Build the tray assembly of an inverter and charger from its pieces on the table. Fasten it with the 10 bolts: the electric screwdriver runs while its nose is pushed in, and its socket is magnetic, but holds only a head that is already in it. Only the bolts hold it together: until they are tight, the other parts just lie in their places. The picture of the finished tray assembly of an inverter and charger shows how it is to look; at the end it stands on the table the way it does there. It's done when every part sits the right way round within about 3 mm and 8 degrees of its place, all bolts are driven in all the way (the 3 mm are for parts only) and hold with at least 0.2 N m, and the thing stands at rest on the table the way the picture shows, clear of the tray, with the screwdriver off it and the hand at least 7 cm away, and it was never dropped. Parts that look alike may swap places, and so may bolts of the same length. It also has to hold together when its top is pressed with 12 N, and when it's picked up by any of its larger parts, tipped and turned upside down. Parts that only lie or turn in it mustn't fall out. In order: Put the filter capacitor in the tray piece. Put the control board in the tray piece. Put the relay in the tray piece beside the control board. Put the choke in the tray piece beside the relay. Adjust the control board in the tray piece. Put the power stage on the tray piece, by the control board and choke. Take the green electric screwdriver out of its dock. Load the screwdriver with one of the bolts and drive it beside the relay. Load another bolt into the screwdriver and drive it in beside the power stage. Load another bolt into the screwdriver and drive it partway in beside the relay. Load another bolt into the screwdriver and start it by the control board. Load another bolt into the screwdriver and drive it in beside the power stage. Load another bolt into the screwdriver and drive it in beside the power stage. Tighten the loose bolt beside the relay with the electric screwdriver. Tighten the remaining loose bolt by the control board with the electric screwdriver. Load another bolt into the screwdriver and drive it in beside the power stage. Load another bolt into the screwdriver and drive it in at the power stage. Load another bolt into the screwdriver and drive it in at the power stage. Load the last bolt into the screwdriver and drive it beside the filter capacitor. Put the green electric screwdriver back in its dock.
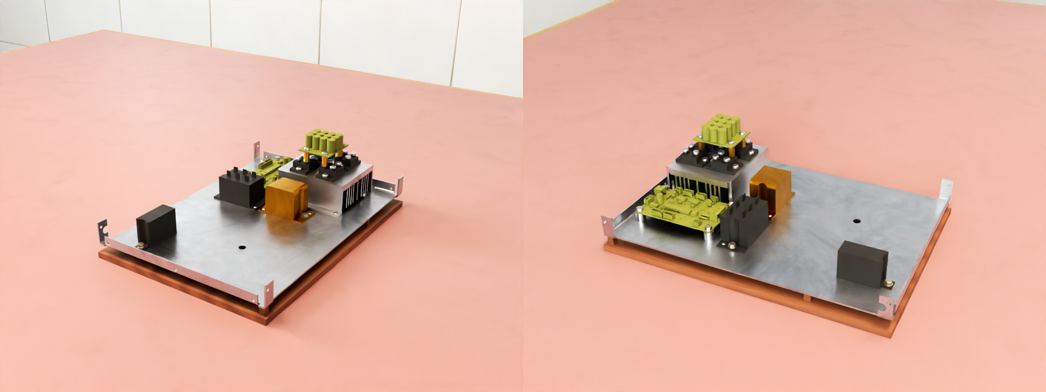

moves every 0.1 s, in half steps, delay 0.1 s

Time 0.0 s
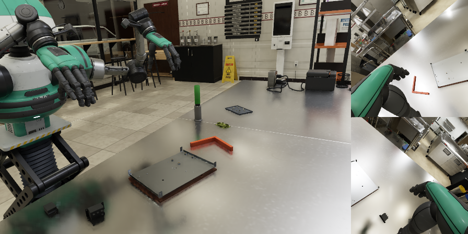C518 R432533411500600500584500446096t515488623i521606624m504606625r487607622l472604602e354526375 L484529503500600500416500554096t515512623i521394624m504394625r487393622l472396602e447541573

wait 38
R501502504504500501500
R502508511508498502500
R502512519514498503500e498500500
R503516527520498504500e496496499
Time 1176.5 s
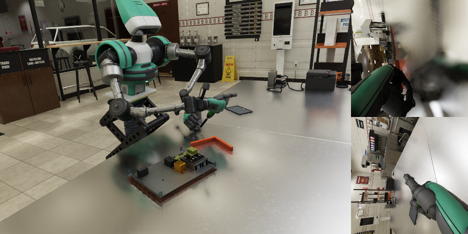C518 R552571546536480591584550478000t565595580i522542574m505540574r489539573l471545575e433578532 L523616547564565461552500585000t518460606i519449608m506455565r490458558l478459553e540533646

hold
hold
hold
hold
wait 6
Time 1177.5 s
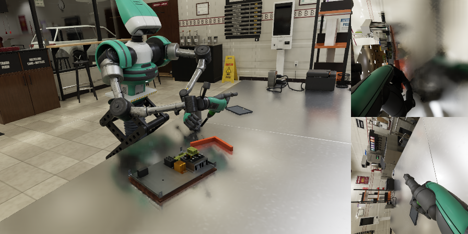C518 R552571546536480591584550478000t565595580i522542574m505540574r489539573l471545575e433578532 L523616547565565461552500585000t518460606i519449608m506455565r490458558l478459553e540533646

hold
hold
hold
hold
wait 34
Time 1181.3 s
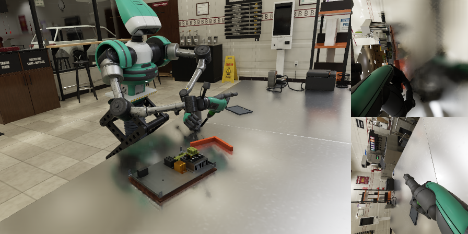C518 R552571546536480591584550478000t565595580i522542574m505540574r489539573l471545575e433578532 L523616547565565461552500585000t518460606i519449608m506455565r490458558l478459553e540533646

hold
hold
hold
hold
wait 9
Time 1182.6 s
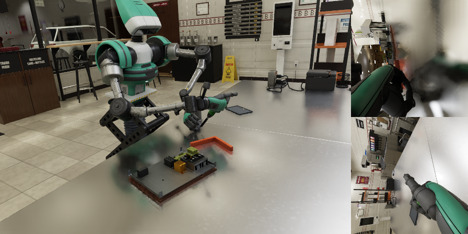C518 R552571546536480591584550478000t565595580i522542574m505540574r489539573l471545575e433578532 L523616547565565461552500585000t518460606i519449608m506455565r490458558l478459553e540533646

hold
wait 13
R500494500 L499498504t500498499i500502498m500500501r500500501
R503490496 L499490506t500498500i500500499m500502503r500502503l500500502e502488500
R503478484496504499500 L500472510499498504500t500503500i499494500m500500505r500501506l501502505
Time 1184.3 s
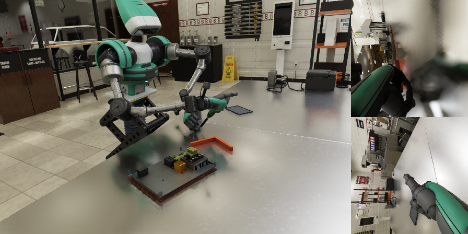C518 R552570546536480591584550478000t565595580i522542574m505540574r489539573l471545575e433578532 L522616547564566461552500585000t517460606i519449608m507456566r490458559l478459553e540532646

R500466469493508496500 L505454515498494510500t500501500i499495500m500499505l500501504
R492454449487516491500 L519438526497490516500t500505501i499493501m500499504r500500504l500500503
R483454431484520489500 L533428537498486520500t500501500i500498500l500500502e520446561
R476458416480524488500 L551432549497482524500t500503500i500497500m500500502r500500502
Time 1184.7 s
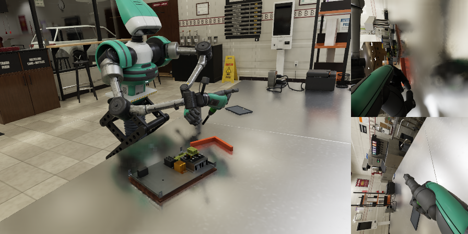C518 R552564538542484589584545468000t565595580i522542574m505540574r489539573l471545575e430576529 L525606552561570463548505588000t517463606i518442608m507456572r490460565l478460558e543524654

R472466407480526488500 L564442558496480528500t500502500e517454589
R471474402482526488500e467488483 L572456566498478528500m500500501
R471480400482526488500 L576466570498478528500m500501501
R474478399480526488500 L577472571499478526500t500501500
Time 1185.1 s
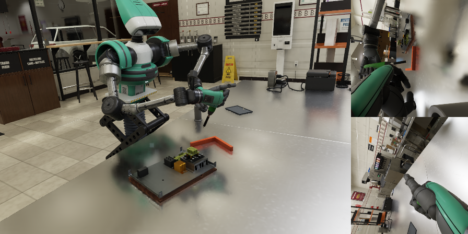C518 R547557517557491582580531448000t565595580i522542574m505540574r489539573l471545575e424573525 L538595564551580469533515593002t517465606i518440608m507456573r490460566l479461559e545516674

R476486399480524488500 L577480571501478527500
R474486397480524488500 L580482569501476527500
R469492400482526488500 L582488570501476525500t500501500
R469494402480528486500 L581492572503476523500e482476558
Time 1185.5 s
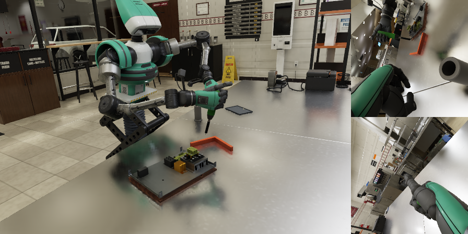C518 R542555493571496570570514430000t565595580i522542574m505540574r489539573l471545575e423573524 L555591582538589476511521597002t517466606i518440608m507457574r490460566l479461559e543511690

R469496402480528486500 L581492574503476523500e482474547
R473498413480526488500e505502503 L576492568503476523500e483468533
R477500432482524488500 L567496561504478519500e485464515
R481506445486522491500 L560504557507480518500i499499500e489480514
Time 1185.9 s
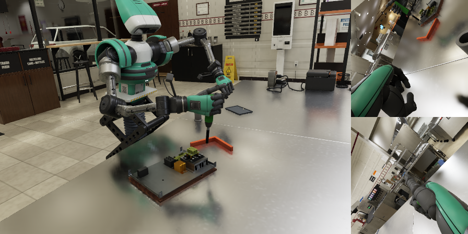C518 R537554476582497558558498418000t565595580i522542574m505540574r489539573l471545575e424574525 L569590595528594482494520598003t517466606i518440608m507457574r490460566l479461559e539506698

R486498456487518491500 L566500556505478517500e491502525
R488500471491512494500 L571506563506476520500i500499500e494536540
R493504486495508497500e505504505 L572516570508474522500e498560542
L572518570509472524500e497560534
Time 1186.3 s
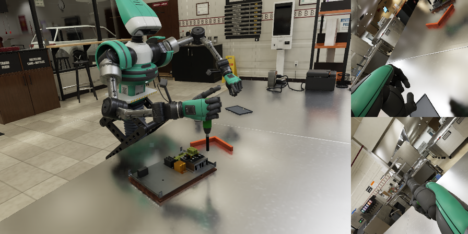C518 R535556467587496549548489413000t565595580i522542574m505540574r489539573l471545575e425576526 L582592608517598490476514596003t517466606i518439608m507457574r490460566l479461559e537512705

Re502492502 L567524563510472522500e501546516
L556538554511474518500e506544501
L544526535508480512500
L523528525506486509500
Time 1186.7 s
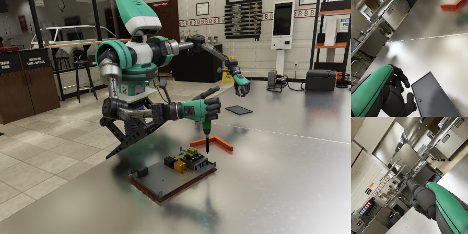C518 R535556466588496548547488412000t565595580i522542574m505540574r489539573l471545575e425576527 L595599621502600499455502589004t517466606i518439608m507457574r490460566l479461559e538520706

L512510511e503510496
L503504505
hold
hold
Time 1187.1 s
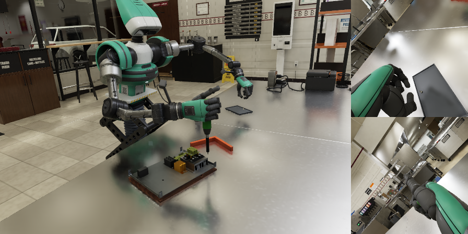C518 R535555467588496548547488412000t565595580i522542574m505540574r489539573l471545575e425576527 L597600623500600500452500588004t517466606i518439608m507457574r490460566l479461559e538521706

hold
hold
hold
hold
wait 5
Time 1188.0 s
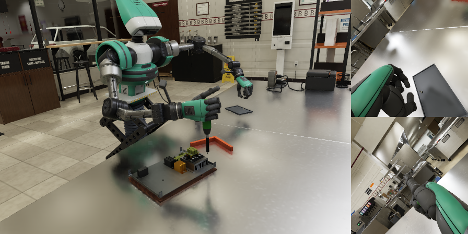C518 R535555466588496548547488412000t565595580i522542574m505540574r489539573l471545575e425576527 L597600622500600500453500588004t517466606i518439608m507457574r490460566l479461559e538521706

hold
hold
hold
hold
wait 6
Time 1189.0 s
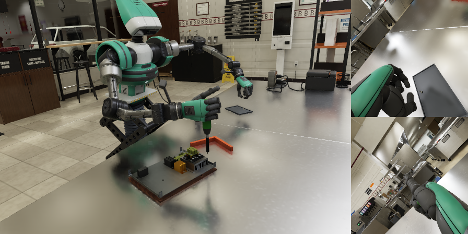C518 R535555466588496548547488412000t565595580i522542574m505540574r489539573l471545575e425576527 L597600622500600500453500588004t517466606i518439608m507457574r490460566l479461559e538521706

hold
hold
hold
hold
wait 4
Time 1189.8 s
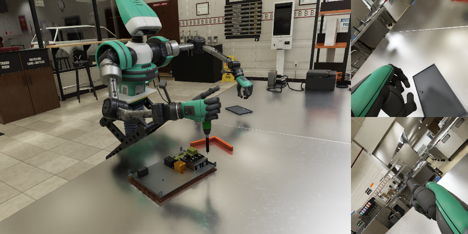C518 R535555466588496548547488412000t565595580i522542574m505540574r489539573l471545575e425576527 L597600622500600500453500588004t517466606i518439608m507457574r490460566l479461559e538521706

hold
hold
hold
hold
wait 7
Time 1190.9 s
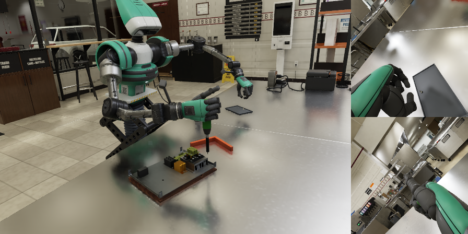C518 R535555466588496548547488412000t565595580i522542574m505540574r489539573l471545575e425576527 L597600622500600500453500588004t517466606i518439608m507457574r490460566l479461559e538521706

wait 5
R500500500
R500504500
R498508500
R498510500502500502500
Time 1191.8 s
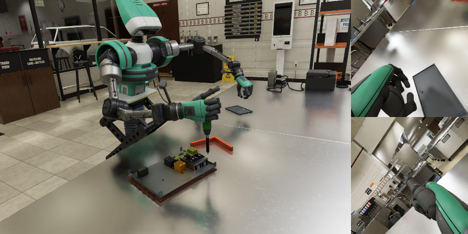C518 R535556466588496548547488413000t565595580i522542574m505540574r489539573l471545575e426576527 L597600623500600500453500588004t517466606i518439608m507457574r490460566l479461559e538521706

R498510500
R498510500
R498510500
R498510500
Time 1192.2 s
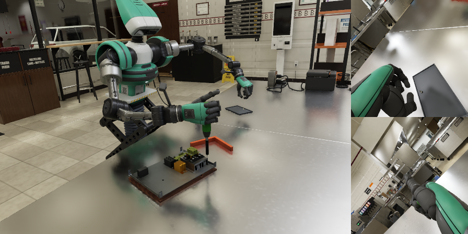C518 R534559466588496548547489412000t565595580i522542574m505540574r489539573l471545575e426577528 L597600622500600500453500588004t517466606i518439608m507457574r490460566l479461559e538521706

R498510502
R498510500
R498508500
R498508500
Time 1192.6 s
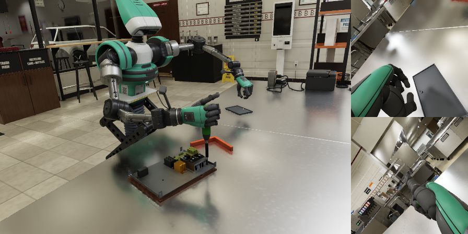C518 R534561466588496548547489412000t565595580i522542574m505540574r489539573l471545575e426577528 L597600623500600500453500588004t517466606i518439608m507457574r490460566l479461559e538521706

R498508500
R498506498
R498504498
R498504500
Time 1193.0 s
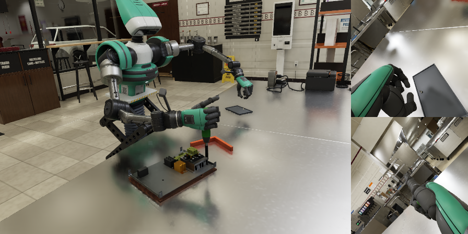C518 R534563466588496548547489412000t565595580i522542574m505540574r489539573l471545575e427577529 L597600622500600500453500588004t517466606i518439608m507457574r490460566l479461559e538521706

R498504500
R498502500
R498502500
R500502500
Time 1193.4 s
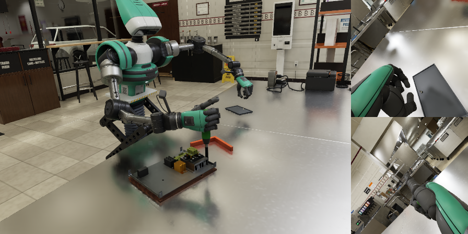C518 R534564465588496548547489412000t565595580i522542574m505540574r489539573l471545575e427578529 L597600623500600500452500588004t517466606i518439608m507457574r490460566l479461559e538521706

R500502500
R498500500
R498502502
R498504502
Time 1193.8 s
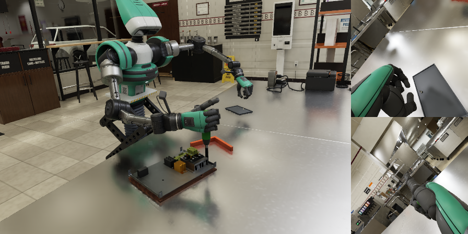C518 R534565465588496548547489412000t565595580i522542574m505540574r489539573l471545575e427578529 L597600622500600500453500588004t517466606i518439608m507457574r490460566l479461559e538521706

hold
R500502500
R500498500
hold
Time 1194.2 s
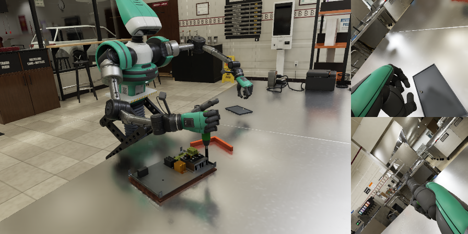C518 R534566465588496548547489412000t565595580i522542574m505540574r489539573l471545575e428578529 L597600623500600500452500588004t517466606i518439608m507457574r490460566l479461559e538521706

hold
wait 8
R502500502
R504502503
R502502502
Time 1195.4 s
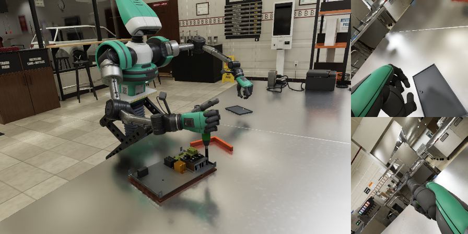C518 R534566466588496548547489412000t565595580i522542574m505540574r489539573l471545575e428578529 L597600623500600500453500588004t517466606i518439608m507457574r490460566l479461559e538521706

R498502502
R496502499
hold
hold
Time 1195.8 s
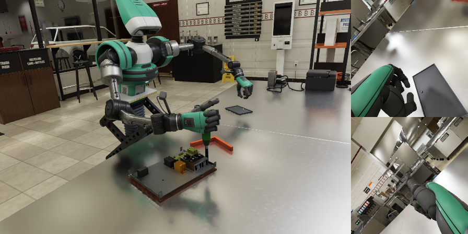C518 R534566466588496548547489412000t565595580i522542574m505540574r489539573l471545575e428578529 L597600623500600500452500588004t517466606i518439608m507457574r490460566l479461559e538521706

R500502500
R500502502
R499502504
R500502500
R500504498
R500508500
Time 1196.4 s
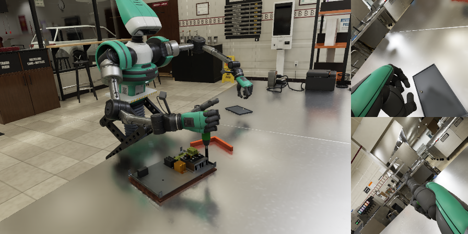C518 R534566466588496548547489413000t565595580i522542574m505540574r489539573l471545575e428578529 L597600623500600500453500588004t517466606i518439608m507457574r490460566l479461559e538521706

R500512500
R502514500
R502514500
R502514502
